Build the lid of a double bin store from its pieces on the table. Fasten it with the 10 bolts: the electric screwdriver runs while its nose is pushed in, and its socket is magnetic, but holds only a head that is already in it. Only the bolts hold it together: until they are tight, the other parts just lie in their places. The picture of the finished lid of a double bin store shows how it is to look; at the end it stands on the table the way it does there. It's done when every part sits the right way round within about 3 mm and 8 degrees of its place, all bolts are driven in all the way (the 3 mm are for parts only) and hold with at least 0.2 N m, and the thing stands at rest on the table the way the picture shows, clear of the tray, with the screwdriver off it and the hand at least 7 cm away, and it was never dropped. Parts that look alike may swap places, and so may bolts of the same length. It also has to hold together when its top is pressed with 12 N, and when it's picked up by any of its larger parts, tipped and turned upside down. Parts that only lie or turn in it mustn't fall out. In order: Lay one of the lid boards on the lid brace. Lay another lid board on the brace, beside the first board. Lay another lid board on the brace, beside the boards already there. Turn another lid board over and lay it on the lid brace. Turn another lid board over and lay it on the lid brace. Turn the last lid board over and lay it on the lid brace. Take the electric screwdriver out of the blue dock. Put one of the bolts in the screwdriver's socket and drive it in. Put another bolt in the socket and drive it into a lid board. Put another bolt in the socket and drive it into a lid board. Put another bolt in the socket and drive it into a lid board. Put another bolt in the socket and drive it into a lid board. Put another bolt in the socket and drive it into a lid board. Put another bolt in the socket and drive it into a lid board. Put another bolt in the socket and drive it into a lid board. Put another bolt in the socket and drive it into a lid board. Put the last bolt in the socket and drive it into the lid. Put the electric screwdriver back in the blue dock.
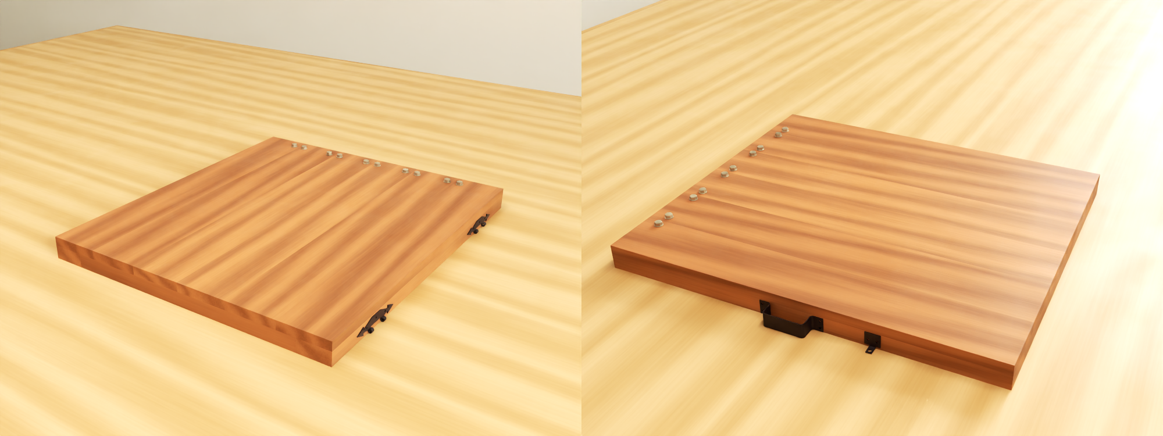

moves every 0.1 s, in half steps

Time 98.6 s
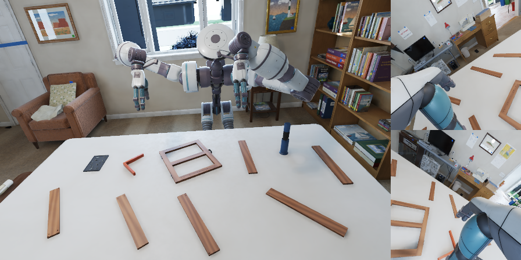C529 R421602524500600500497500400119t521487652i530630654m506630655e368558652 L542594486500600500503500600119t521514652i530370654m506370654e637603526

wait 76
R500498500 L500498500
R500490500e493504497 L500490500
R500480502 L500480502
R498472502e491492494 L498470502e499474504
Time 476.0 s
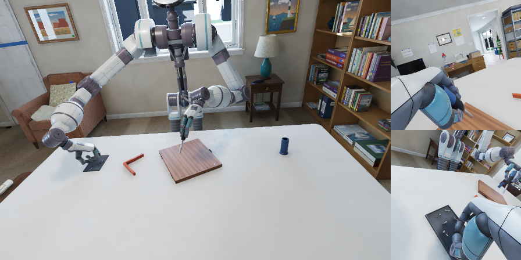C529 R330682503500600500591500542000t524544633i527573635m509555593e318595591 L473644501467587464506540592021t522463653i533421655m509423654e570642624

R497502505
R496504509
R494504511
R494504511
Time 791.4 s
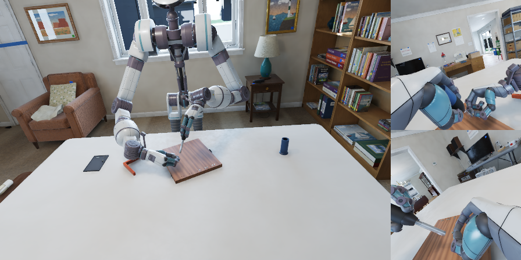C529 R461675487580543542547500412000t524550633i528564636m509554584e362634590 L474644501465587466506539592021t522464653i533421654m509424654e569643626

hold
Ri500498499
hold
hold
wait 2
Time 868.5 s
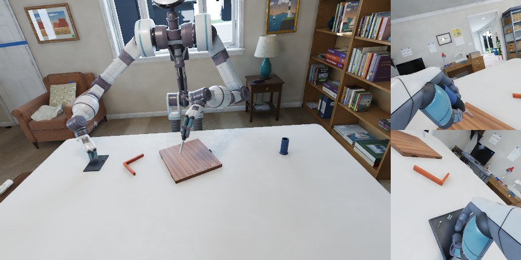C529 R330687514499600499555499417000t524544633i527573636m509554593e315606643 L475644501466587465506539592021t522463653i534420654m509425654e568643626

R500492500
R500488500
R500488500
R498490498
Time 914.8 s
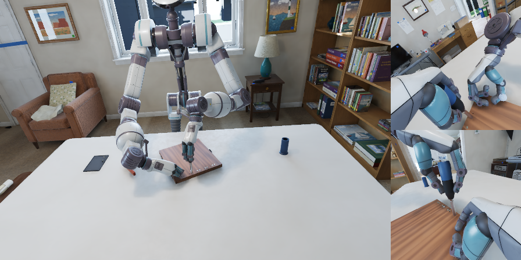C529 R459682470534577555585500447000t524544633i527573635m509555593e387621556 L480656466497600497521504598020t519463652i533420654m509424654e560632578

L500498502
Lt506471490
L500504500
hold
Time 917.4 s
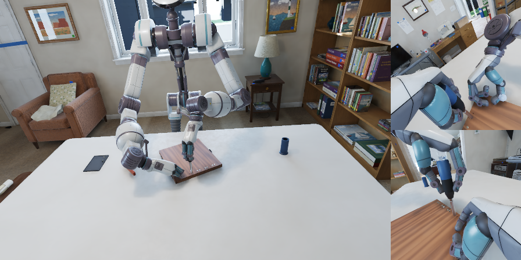C529 R459682470534577555585500447000t524544633i527573635m509555593e387621556 L480655466497600497521504598020t521463653i534420654m509425654e560632577

hold
hold
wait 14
L502504500
hold
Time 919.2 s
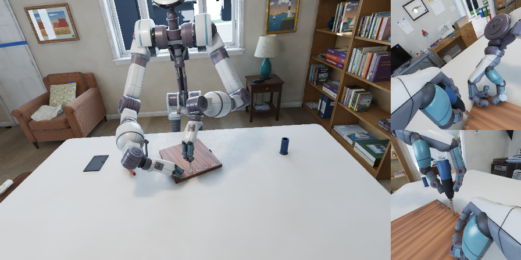C529 R459682470534577555585500447000t524544633i527573635m509555593e387621556 L480655466497600497521504598020t522463653i534420654m509425654e561632578

L504506499502500502500t503483495i498513496m500504499
L504506499503500503500t500498500i500501500m500501500
L504506499t500501500i500499500m500499500
hold
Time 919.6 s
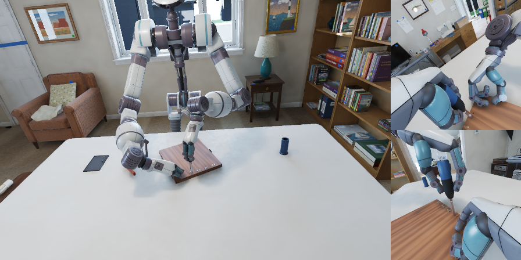C529 R459682470534577555585500447000t524544633i527573635m509555593e387621556 L481655466495600498521503598024t522465653i534418655m509425654e561632578

Lt500500499i500499500m500498500
Lt500501500
Lt500503500i500497500m500496500
Lt500503500i499497500
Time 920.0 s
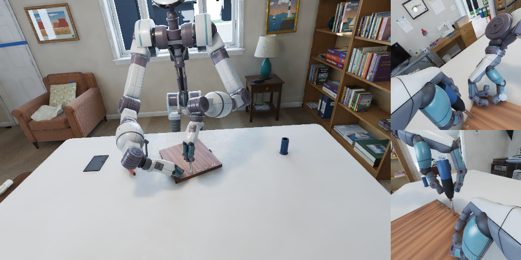C529 R459682470534577555585500447000t524544633i527573635m509555593e387621556 L481656466495600498521503598028t521467653i534416655m509421654e561632578

L500500500
Li500500499m500496500
L498500498502500498500t500500501i500502500
L498500498503500495500t500499500
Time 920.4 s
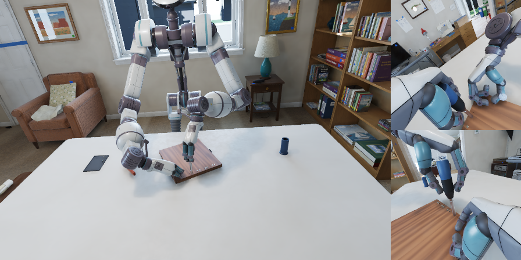C529 R459682470534577555585500447000t524544633i527573635m509555593e387621556 L481656466497600499521502598032t521469653i533415654m509417654e561632577

L496498499503500495500t500499500
L496500501503500495500m500499501
L498500500
L500500500
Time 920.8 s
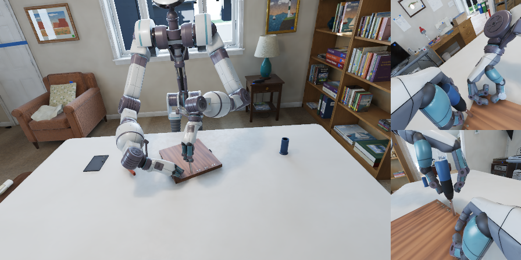C529 R459682470534577555585500447000t524544633i527573635m509555593e387621556 L480655466499600500521500598031t521468653i533416655m509416655e559631575

hold
Lt500499500i500502500m500502500
Lt500496500i500505500m500505500
Lt500492500i500505500m500506500
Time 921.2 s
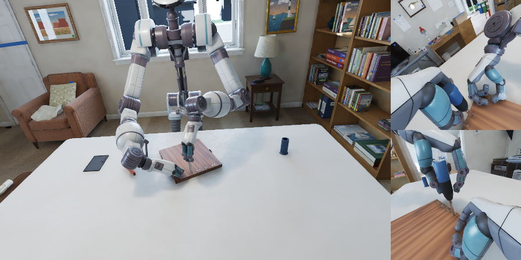C529 R459682470534577555585500447000t524544633i527573635m509555593e387621556 L480655466499600500521500598026t522465653i533419655m509419655e559631575

Lt500491500i500506500m500506500
L500500500500500498500t500502500i500501500m500506500
Lt500497499i500505499m500502499
Lt502483495i499510497m500506497
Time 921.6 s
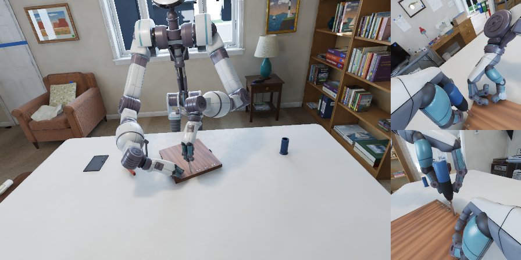C529 R459682470534577555585500447000t524544633i527573635m509555593e387621556 L480655466500600500521500598020t521464653i534421655m509425654e559631575

Lt503470490i498515495m499511494
Lt504468488i497517494m499512494
Lt505471489i497522493m499509496
Lt507475491i496524492m500504499
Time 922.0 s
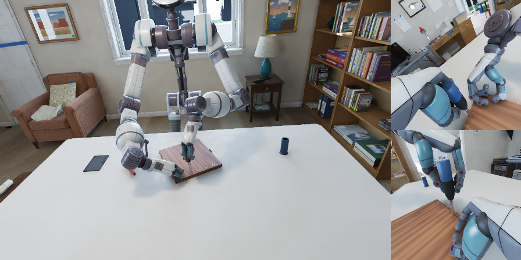C529 R459682470534577555585500447000t524544633i527573635m509555593e387621556 L480656466500600500521500598007t518455651i535418656m508438648e559631575

Lt507477491i496525492
Lt507480493i496521494m500499501
Lt507483495i497519495m500497502
Lt507487496i497518495m500496502
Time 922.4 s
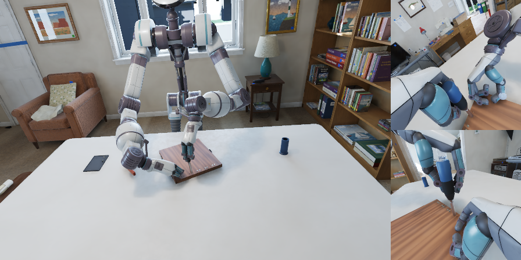C529 R459682470534577555585500447000t524544633i527573635m509555593e387621556 L480655466500600500521500598008t518456652i535418656m508437650e559631575

Lt507490497i497516495m501496502
Lt507492498i497515496m501496502
Lt507493499i497514497m501496502
Lt506492498i497513496
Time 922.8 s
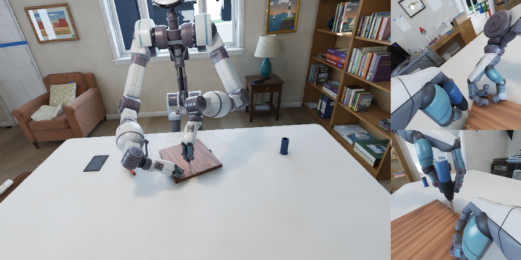C529 R459682470534577555585500447000t524544633i527573635m509555593e387621556 L480655466500600500521500598013t521460653i535420656m509432652e559631575

L500502500
hold
Lt505488497
Lt506484496i497514496m499502499
Lt506483495i497515496m499503499
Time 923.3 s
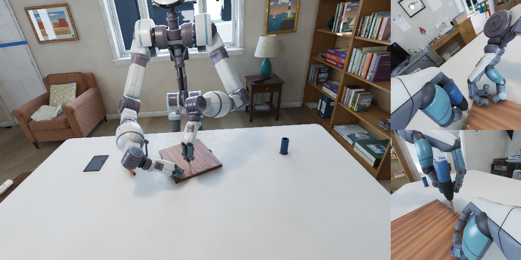C529 R459682470534577555585500447000t524544633i527573635m509555593e387621556 L480655466500600500521500598014t521460653i534421655m509431652e559631575

Lt506483495
Lt506484495
Lt506486496i498515496
Lm500499500
Lt506487496
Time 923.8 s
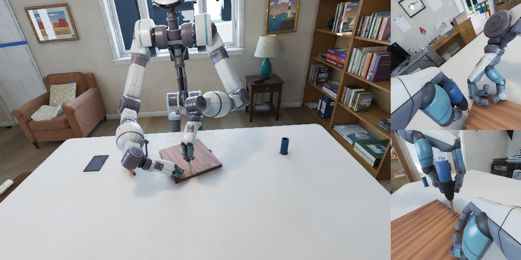C529 R459682470534577555585500447000t524544633i527573635m509555593e387621556 L480655466500600500521500598012t521459653i534420656m508434651e559631575

Lt505488497i497514496
Lm500499501
Li497515495
hold
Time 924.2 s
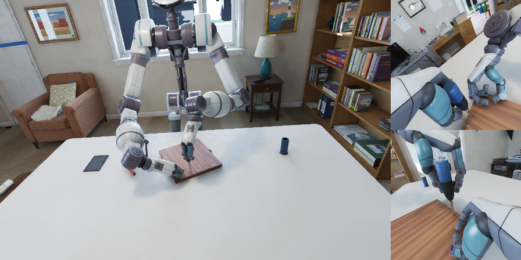C529 R459682470534577555585500447000t524544633i527573635m509555593e387621556 L480655466500600500521500598013t522460653i534420656m508432652e559631575

Li498514496
hold
hold
hold
Lt505488497
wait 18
